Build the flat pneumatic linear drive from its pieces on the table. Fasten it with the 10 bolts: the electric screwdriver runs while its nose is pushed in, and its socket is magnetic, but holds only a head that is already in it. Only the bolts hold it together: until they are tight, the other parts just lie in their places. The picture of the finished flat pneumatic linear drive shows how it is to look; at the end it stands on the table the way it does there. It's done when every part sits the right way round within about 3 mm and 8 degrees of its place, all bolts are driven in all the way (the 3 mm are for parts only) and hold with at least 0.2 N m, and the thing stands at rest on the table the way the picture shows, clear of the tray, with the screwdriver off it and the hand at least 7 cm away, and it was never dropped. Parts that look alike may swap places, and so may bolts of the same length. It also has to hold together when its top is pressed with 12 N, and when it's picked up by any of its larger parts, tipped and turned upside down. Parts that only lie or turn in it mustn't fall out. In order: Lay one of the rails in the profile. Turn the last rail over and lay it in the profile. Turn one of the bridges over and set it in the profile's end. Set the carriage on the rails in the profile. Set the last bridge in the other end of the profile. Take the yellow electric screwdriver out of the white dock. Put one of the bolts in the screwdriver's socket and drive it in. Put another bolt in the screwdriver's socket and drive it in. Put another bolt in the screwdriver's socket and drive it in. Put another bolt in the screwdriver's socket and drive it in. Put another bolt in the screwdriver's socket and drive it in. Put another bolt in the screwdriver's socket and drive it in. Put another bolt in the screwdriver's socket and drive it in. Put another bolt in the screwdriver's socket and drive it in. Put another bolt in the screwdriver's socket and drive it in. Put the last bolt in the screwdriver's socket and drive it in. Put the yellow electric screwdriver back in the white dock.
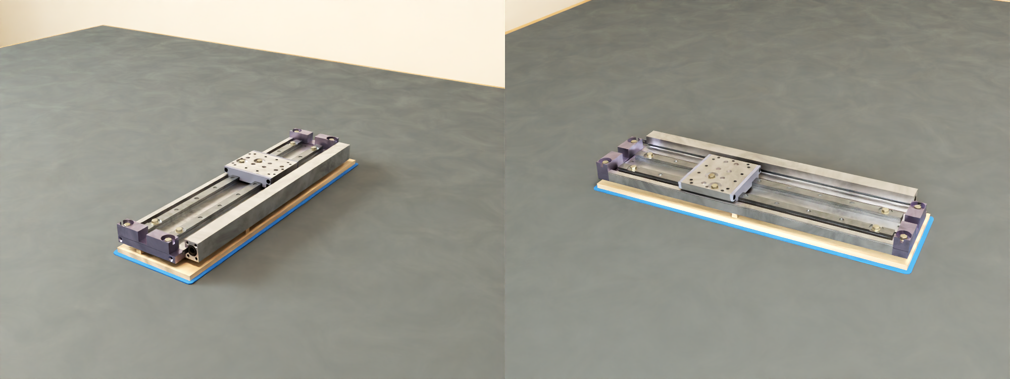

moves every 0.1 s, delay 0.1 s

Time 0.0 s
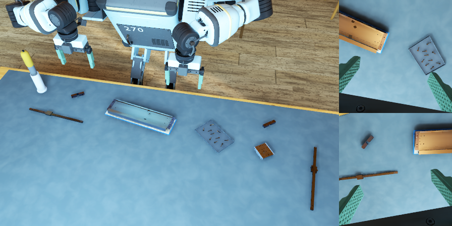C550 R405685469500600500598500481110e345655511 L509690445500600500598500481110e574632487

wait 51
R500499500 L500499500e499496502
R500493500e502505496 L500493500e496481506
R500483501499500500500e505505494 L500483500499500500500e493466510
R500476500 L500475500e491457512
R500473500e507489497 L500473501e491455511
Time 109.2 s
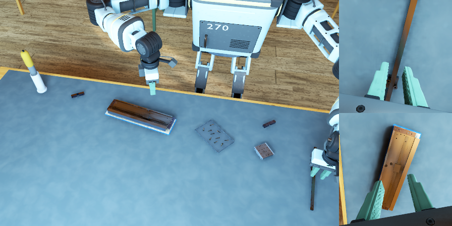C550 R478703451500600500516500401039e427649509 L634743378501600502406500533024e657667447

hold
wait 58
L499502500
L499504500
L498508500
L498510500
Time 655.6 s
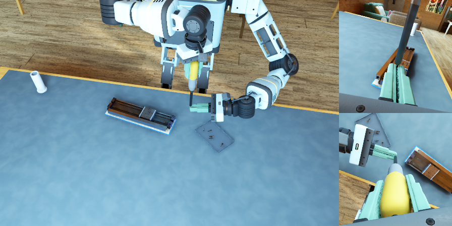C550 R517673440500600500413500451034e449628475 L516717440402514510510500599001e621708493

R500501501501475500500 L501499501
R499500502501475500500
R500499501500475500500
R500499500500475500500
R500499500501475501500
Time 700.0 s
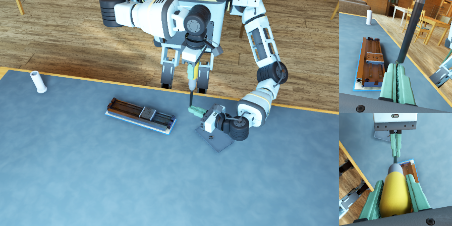C550 R517673440499600500450500414034e449629475 L516718440420515558559499581001e602702473

R500501499500525500500 L502499502
R499501499500525500500 L502499500
R499501500499525500500e498494502 L502499498
R499500500500525500500
R500500501500525500500 L500499499
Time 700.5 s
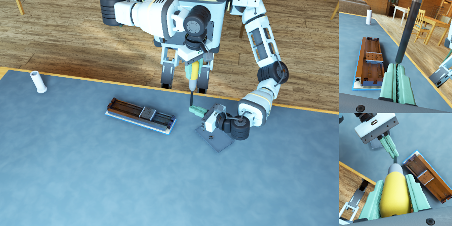C550 R517673440500600500418500442034e449628475 L517718440420515558558498581001e603702473

R500501500500526500500 L499500500
R500500500500525500500 L498499500
R500500500501525500500 L498499501
R501500501500525499500 L499499502
R501500501500525499500
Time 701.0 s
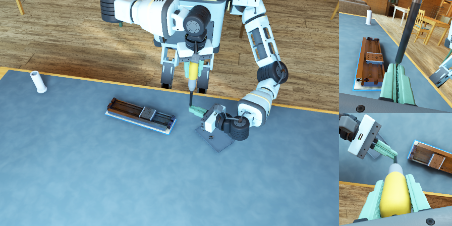C550 R516673440499600501400499491034e449626476 L516718440420515558559499581001e602702473

R501500500500525499500 L500499500
R501500500500525499500
R500500500500526499500
R500500501500526499500
R500500501500525499500
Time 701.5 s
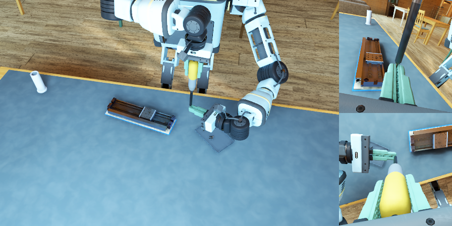C550 R517673440500600500406500533034e449624476 L516718440420515558559499581001e602702473

R501500500500521499500
R501500500500512499500
hold
hold
hold
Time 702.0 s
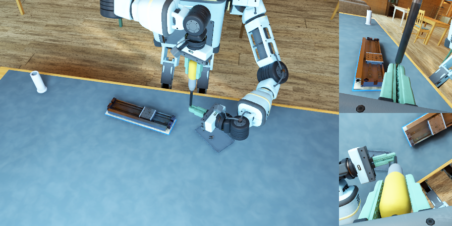C550 R517673440500600500420500559034e449623477 L516718440420515558559499581001e602702473

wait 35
R500500500500498499500 L500499500
R500500500500489499500 L501499500
R501500500500480499500 L502500500
R501500500500476500500 L501500501
R500500500500475500500 L499499501
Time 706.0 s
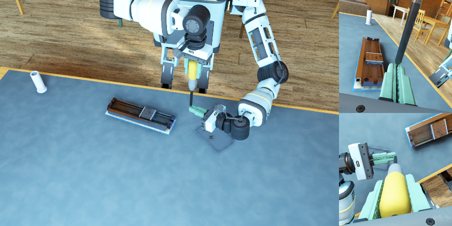C550 R517673440500600500411501546034e449624476 L517718440420515558559499581001e603702473

R499500500500474500500 L498499500
R499500500500475500500 L497499499
R500500500500475500500 L498499498
R501500500500475499500 L501500497
R501499500501475499500 L503501498
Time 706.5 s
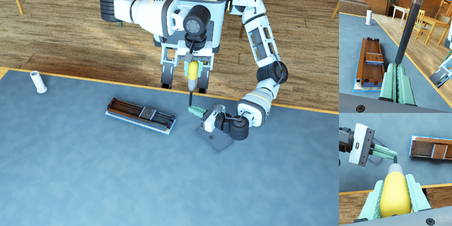C550 R516673440499600500400499500034e449626476 L516717440420515558559499581001e602702472

R500498501501474500500 L503500499
R500498501501474500500 L502500501
R500499501501475500500 L501501503
R500499500501475501500 L499501503
R500498500500475501500 L498500502
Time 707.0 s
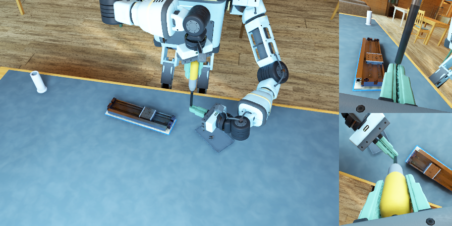C550 R517673440500600500413500450034e449628475 L517717440420515558558499581001e603702473

R500498500500475500500 L498500501
R499498500500475500500
R500499500500475500500 L499500499
R500498499500475500500 L500500499
R500498500500475500500
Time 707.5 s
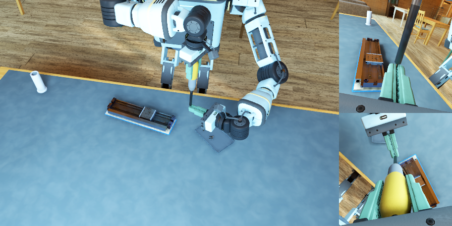C550 R516673440499600501442500419034e449629475 L516717440420515558559499581001e602702473

R500499500500475500500 L501501500
R500499500500474500500
R500499500500476500500
R500499500500485500500
hold
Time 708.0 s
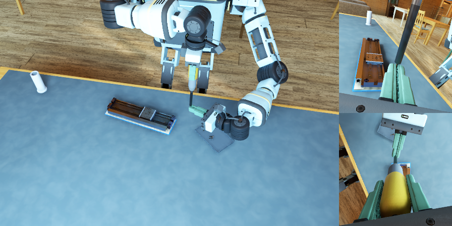C550 R517673440499600500485500401034e449631474 L516717440420515558559499581001e602702473

hold
hold
hold
hold
hold
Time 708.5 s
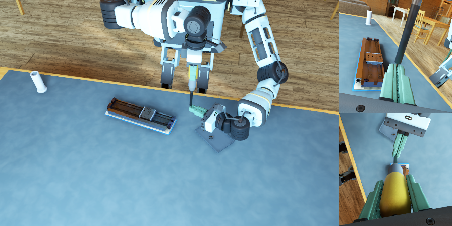C550 R517673440499600500489500401034e449631474 L516717440420515558559499581001e602702473

hold
hold
hold
hold
hold
